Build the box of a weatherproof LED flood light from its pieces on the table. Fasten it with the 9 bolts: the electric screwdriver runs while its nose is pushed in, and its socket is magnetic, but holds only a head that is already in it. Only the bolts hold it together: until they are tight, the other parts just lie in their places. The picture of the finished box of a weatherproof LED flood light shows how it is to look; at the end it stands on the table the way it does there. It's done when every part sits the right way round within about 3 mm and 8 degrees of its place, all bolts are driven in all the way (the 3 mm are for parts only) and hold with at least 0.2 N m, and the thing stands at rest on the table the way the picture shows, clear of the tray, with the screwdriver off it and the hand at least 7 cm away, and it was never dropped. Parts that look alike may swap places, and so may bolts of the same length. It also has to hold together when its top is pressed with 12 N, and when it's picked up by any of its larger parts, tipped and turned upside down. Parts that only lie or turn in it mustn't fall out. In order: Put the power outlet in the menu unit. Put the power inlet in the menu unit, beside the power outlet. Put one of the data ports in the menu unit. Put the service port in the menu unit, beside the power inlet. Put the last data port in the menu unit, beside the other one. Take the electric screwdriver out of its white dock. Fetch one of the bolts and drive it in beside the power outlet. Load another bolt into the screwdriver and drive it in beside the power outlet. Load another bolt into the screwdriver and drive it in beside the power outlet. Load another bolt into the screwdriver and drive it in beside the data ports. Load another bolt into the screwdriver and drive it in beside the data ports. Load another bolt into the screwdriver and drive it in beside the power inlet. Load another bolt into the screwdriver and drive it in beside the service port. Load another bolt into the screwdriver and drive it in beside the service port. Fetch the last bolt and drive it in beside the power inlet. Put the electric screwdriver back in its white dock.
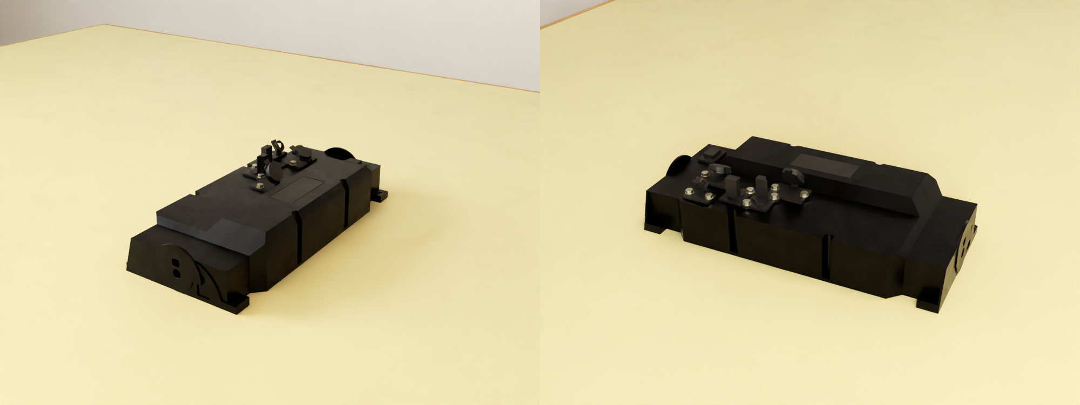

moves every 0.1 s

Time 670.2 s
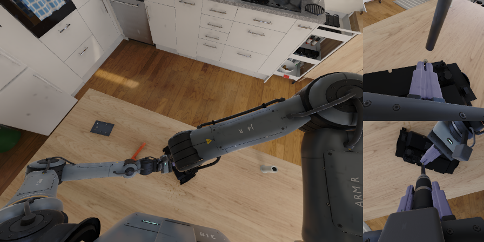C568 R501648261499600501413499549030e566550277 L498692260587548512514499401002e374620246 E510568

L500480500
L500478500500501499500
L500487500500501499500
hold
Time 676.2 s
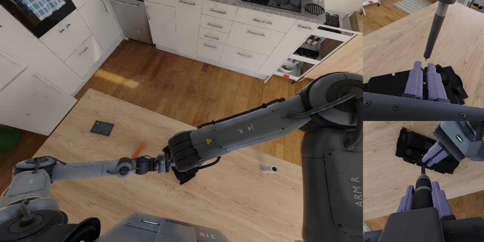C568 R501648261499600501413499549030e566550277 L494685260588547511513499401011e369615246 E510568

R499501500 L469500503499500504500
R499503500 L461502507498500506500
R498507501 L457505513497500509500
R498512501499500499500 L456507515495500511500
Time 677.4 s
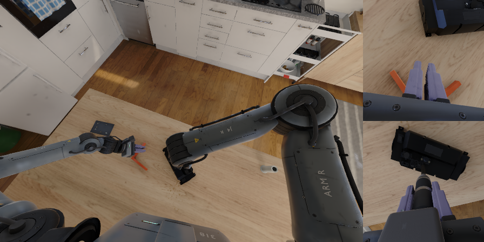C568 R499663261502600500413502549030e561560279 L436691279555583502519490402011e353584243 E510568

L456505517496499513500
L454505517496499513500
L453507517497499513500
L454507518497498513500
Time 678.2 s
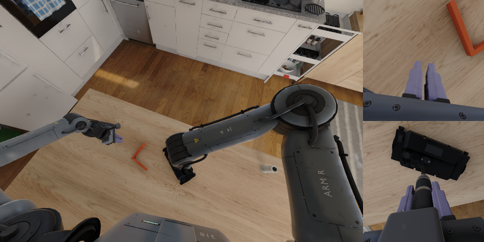C568 R499663261502600500413502549030e560560279 L396695295520598494527489404011e354583246 E510568

L452505518497498513500
L452504519497499513500
L452504518498499513500
L453504517498498513500
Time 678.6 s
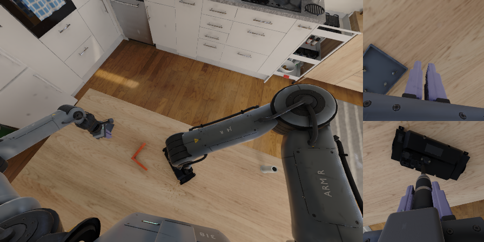C568 R499663261502600500413502549030e560560279 L374697303501600491531491406011e357586250 E510568

L454504516498498514500e510506516
L454504517498499514500
L454504518498499513500
L454504517498498513500
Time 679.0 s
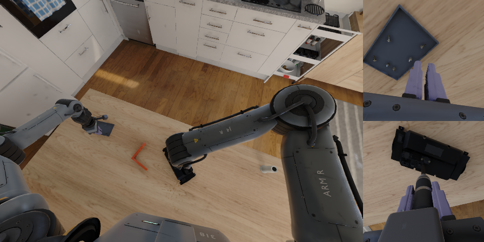C568 R499663261502600500413502549030e560560279 L354699310482598487535494407011e362590258 E510568

L455504518499499513500
L457506517499499512500
L466508513500499510500
L477510509500500507500
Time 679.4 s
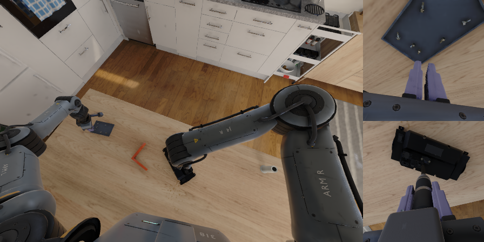C568 R499663261502600500413502549030e560560279 L338702316468593485538498407011e370595266 E510568

L487510506500500504500
L495508504
L499505502
hold
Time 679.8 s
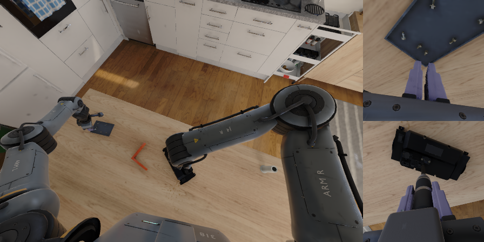C568 R499663261502600500413502549030e560560279 L336705317466593485538499408011e374598270 E510568

hold
L500500500
hold
hold
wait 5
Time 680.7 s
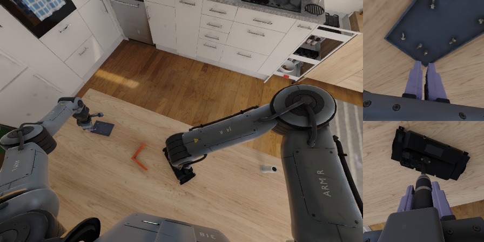C568 R499663261502600500413502549030e560560279 L336705317466593485538499407011e374598270 E510568

hold
hold
hold
hold
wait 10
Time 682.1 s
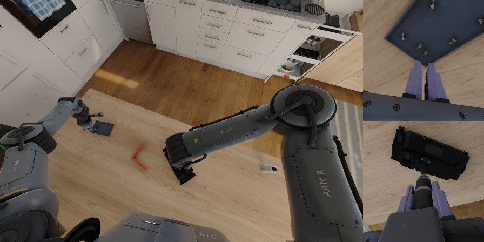C568 R499663261502600500413502549030e560560279 L336705317466593485538499407011e374598270 E510568

hold
hold
hold
hold
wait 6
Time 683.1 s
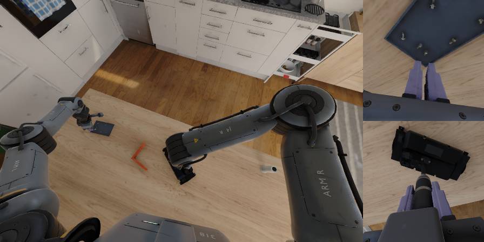C568 R499663261502600500413502549030e560560279 L336705317466593485538499407011e374598270 E510568

hold
hold
hold
hold
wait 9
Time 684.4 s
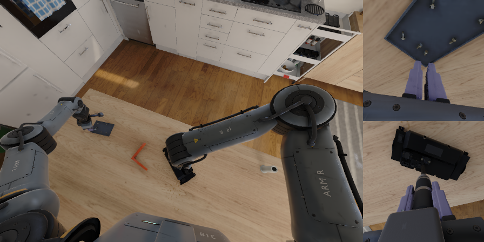C568 R499663261502600500413502549030e560560279 L336705317466593485538499407011e374598270 E510568

hold
hold
hold
hold
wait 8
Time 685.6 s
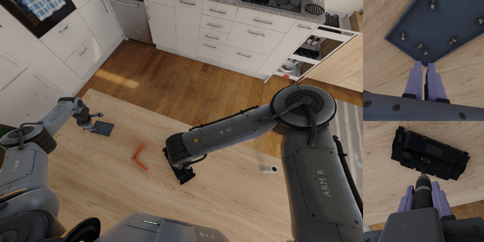C568 R499663261502600500413502549030e560560279 L336705317466593485538499407011e374598270 E510568

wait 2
L500501500
L500505500
L500511500500499500500
R500499500 L500514500500498499500
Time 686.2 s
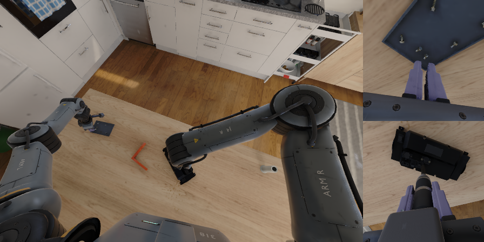C568 R499663261502600500413502549030e560560279 L336708317466593484539499408011e377600271 E510568

L500511500500498499500
L499506500
hold
L500500500
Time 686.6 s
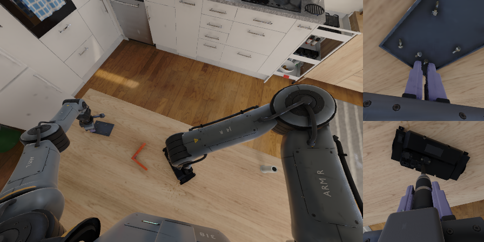C568 R499663261502600500413502549030e560560279 L335710317467593484540498408011e381603273 E510568

hold
hold
hold
hold
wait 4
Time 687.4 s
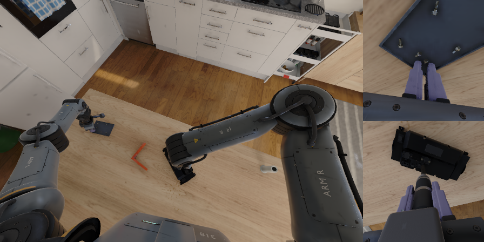C568 R499663261502600500413502549030e560560279 L335710317467593484540498408011e381603273 E510568

hold
hold
hold
hold
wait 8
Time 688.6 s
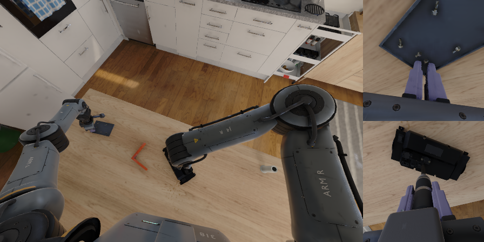C568 R499663261502600500413502549030e560560279 L335710317467593484540498408011e381603273 E510568

hold
hold
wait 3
L500501500
L500502500500500500497
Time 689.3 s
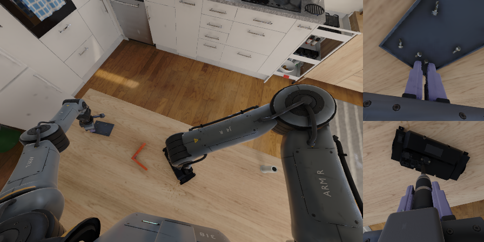C568 R499663261502600500413502549030e560560279 L335711317467593484540498408011e381603273 E510568

hold
L500501499500500500497
L500501499500500500497
hold
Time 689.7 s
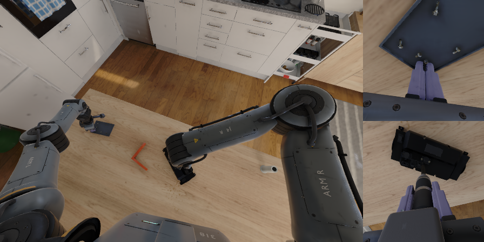C568 R499663261502600500413502549030e560560279 L335711317467593484540499408005e381603273 E510568

L500501499500500500497
hold
hold
hold
hold
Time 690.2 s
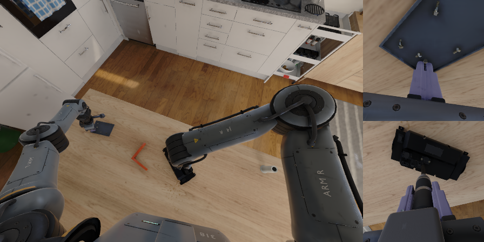C568 R499663261502600500413502549030e560560279 L335711317467593484540499408002e380603272 E510568

L500501499500500500504
hold
hold
hold
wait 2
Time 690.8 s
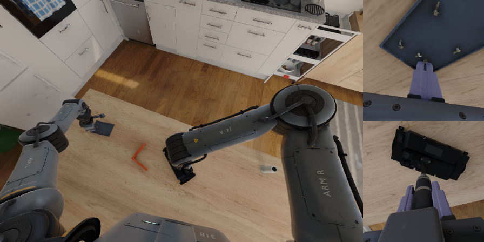C568 R499663261502600500413502549030e560560279 L335711317467593485540499408002e380603272 E510568

hold
hold
hold
hold
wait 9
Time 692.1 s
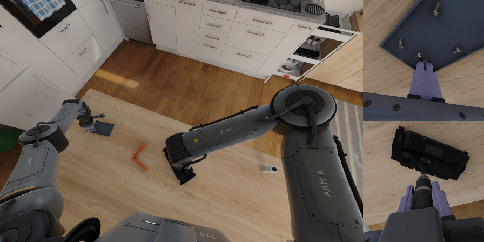C568 R499663261502600500413502549030e560560279 L335711317467593485540499408002e380603272 E510568

hold
hold
hold
hold
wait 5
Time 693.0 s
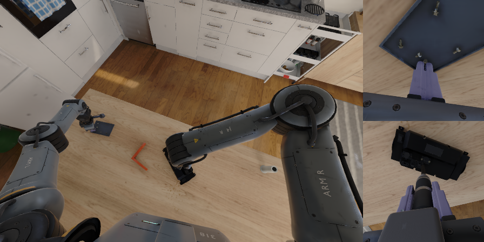C568 R499663261502600500413502549030e560560279 L335711317467593485540499408002e380603272 E510568

hold
hold
hold
hold
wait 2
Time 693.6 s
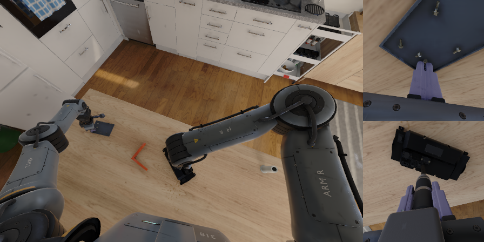C568 R499663261502600500413502549030e560560279 L335711317467593485540499408002e380603272 E510568

hold
hold
hold
hold
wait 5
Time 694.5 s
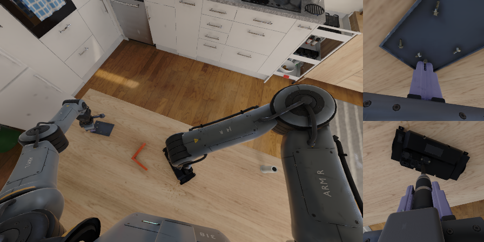C568 R499663261502600500413502549030e560560279 L335711317467593485540499408002e380603272 E510568

hold
hold
hold
hold
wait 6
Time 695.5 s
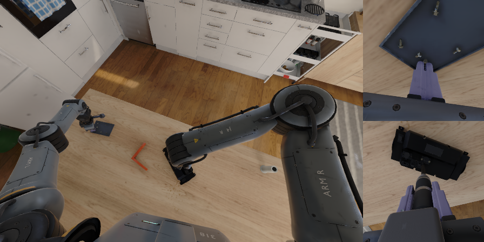C568 R499663261502600500413502549030e560560279 L335711317467593485540499408002e380603272 E510568

hold
hold
hold
hold
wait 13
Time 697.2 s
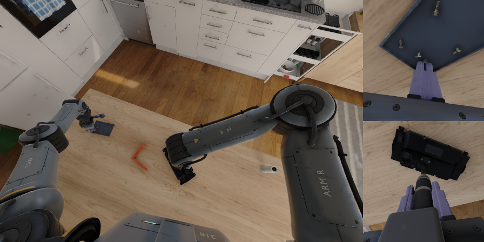C568 R499663261502600500413502549030e560560279 L335711317467593485540499408002e380603272 E510568

hold
hold
hold
hold
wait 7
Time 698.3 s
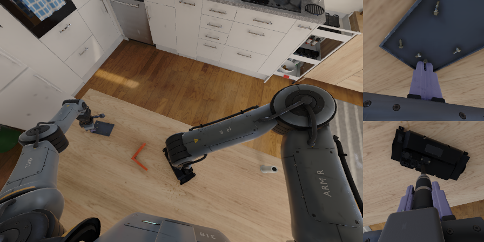C568 R499663261502600500413502549030e560560279 L335711317467593485540499408002e380603272 E510568

hold
hold
hold
hold
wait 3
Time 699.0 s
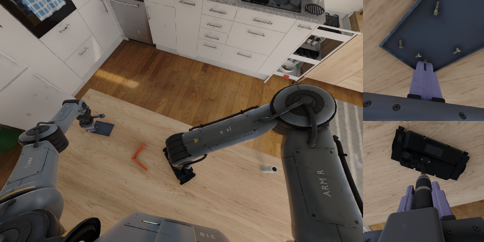C568 R499663261502600500413502549030e560560279 L335711317467593485540499408002e380603272 E510568

hold
hold
hold
hold
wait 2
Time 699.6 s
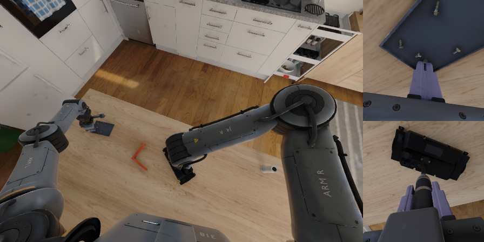C568 R499663261502600500413502549030e560560279 L335711317467593485540499408002e380603272 E510568

hold
hold
hold
hold
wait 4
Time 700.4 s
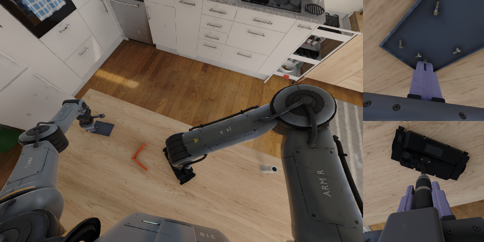C568 R499663261502600500413502549030e560560279 L335711317467593485540499408002e380603272 E510568

hold
hold
hold
hold
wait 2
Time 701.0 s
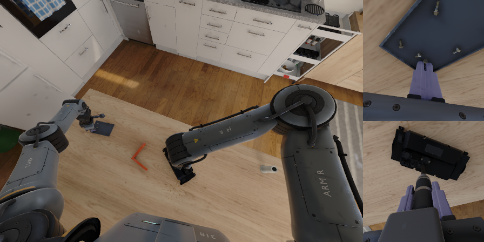C568 R499663261502600500413502549030e560560279 L335711317467593485540499408002e380603272 E510568

hold
hold
hold
hold
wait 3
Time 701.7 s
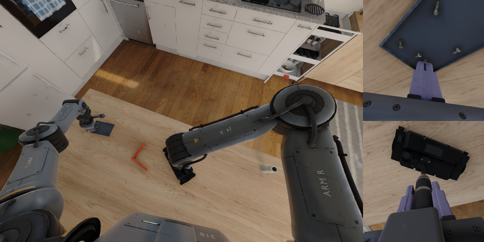C568 R499663261502600500413502549030e560560279 L335711317467593485540499408002e380603272 E510568

hold
hold
hold
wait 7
L500499499
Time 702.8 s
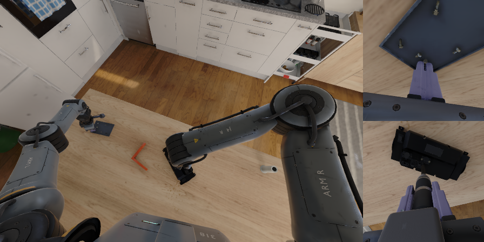C568 R499663261502600500413502549030e560560279 L335711317467593485540499408002e380603272 E510568

L500497499
L501492500
L502486500
L508484497500500498500
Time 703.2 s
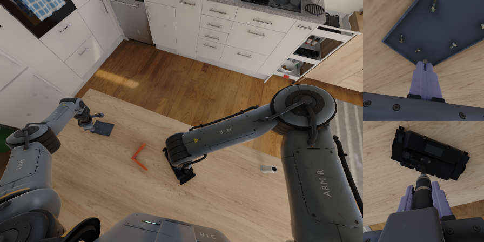C568 R499663261502600500413502549030e560560279 L336706317467593485540499408002e376600270 E510568

L518484494500501495500
L530488490500502492500
L541492487500502489500
L547496485500502488500
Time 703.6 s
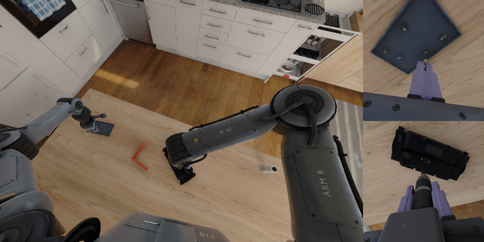C568 R499663261502600500413502549030e560560279 L351702312479597486537495407002e366593263 E510568

L549497486501502487500
L550497485501503486500
L551497484501503486500
L552498483501502487500
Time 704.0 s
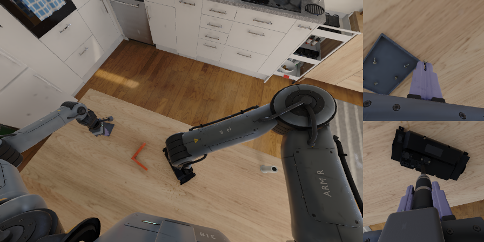C568 R499663261502600500413502549030e560560279 L372700305497599488532490406002e361590256 E510568

L552499484502502487500
L552499484502503487500
L551499483502503487500
L551498483502503486500
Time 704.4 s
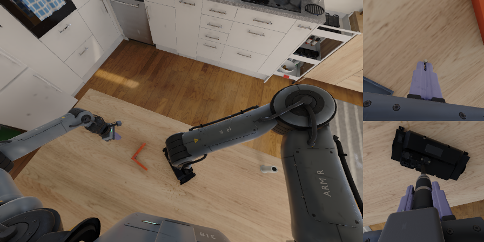C568 R499663261502600500413502549030e560560279 L395699298515598491525487404002e358588251 E510568

L550497483503503486500
L551497483503503487500
L551498484503502488500
L551498485503502487500e500502499
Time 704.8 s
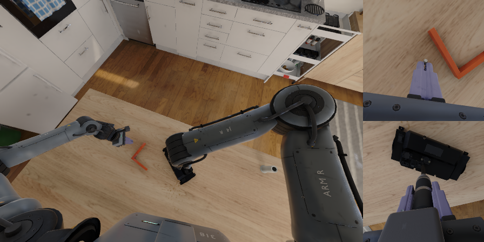C568 R499663261502600500413502549030e560560279 L414698292531595494520488403002e356588248 E510568

L550496484503503487500
L550495485504503487500
L551497484504502487500
L550498485504502488500
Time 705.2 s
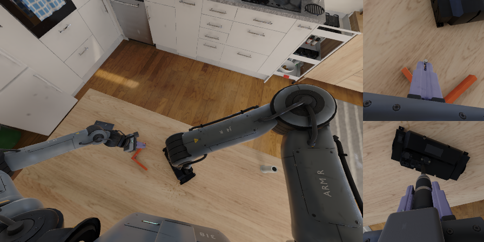C568 R499663261502600500413502549030e560560279 L439697284550586498513490401002e357591248 E510568

L549497486504502488500
L548496485504502488500
L549496484504502488500
L549496484504502488500
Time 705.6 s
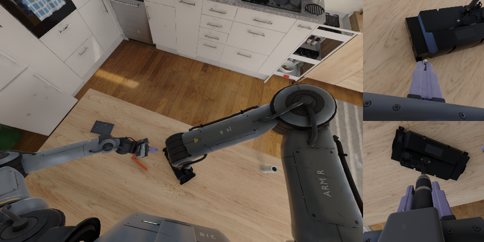C568 R499663261502600500413502549030e560560279 L461695277565576501508494401002e360598248 E510568

L549495484505502488500
L544499487504501490500
L537504491503501492500e514522504
L527508496502501495500
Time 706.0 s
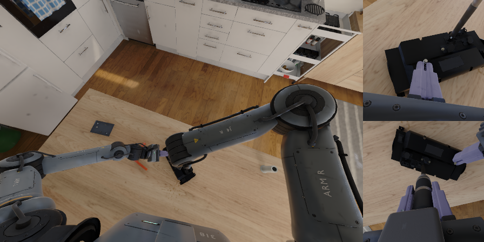C568 R499663261502600500413502549030e560560279 L479696272575566503505498400002e366608249 E510568

L517510498501500498500
L508508499
L503505499
L501503500500500500500
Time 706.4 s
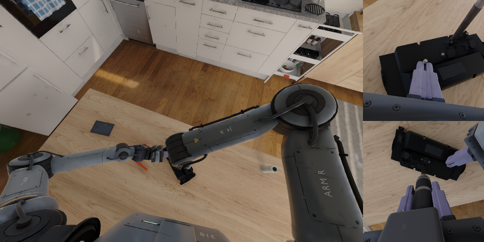C568 R499664261502600500413502550030e560561279 L482699272576565503505499400002e369614251 E510568

hold
hold
hold
hold
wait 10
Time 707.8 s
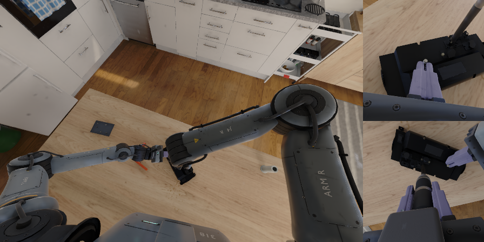C568 R499664261502600500413502550030e560561279 L482699272576565503505499400002e369614250 E510568

hold
hold
hold
hold
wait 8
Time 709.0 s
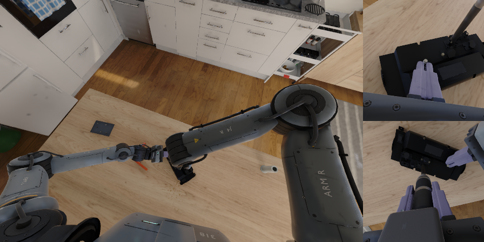C568 R499664261502600500413502550030e560561279 L482699272576565503505499400002e369614250 E510568

hold
hold
hold
hold
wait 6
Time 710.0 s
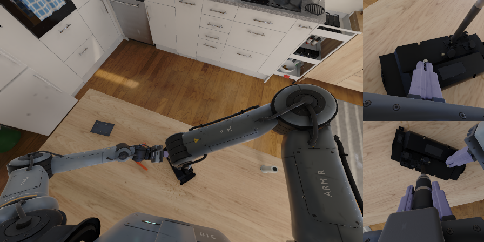C568 R499664261502600500413502550030e560561279 L482699272576565503505499400002e369614250 E510568

hold
hold
hold
hold
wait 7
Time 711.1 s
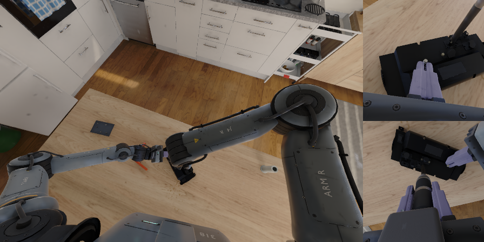C568 R499664261502600500413502550030e560561279 L482699272576565503505499400002e369614250 E510568

hold
hold
hold
hold
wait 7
